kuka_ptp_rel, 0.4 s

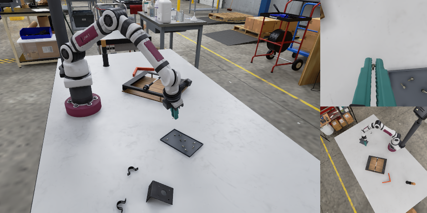R joints 50 53 80 11 67 79, 375 -287 60, 25 34 -91, 29 -92 -26, 6. Camera 53 -998 575, 29 81 -52, 94 -33 1

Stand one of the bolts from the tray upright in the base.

PTP_REL {A1 -0.80, A2 -0.40, A3 7.23, A4 15.62, A5 2.36, A6 -20.58}
GRIP(4.8)
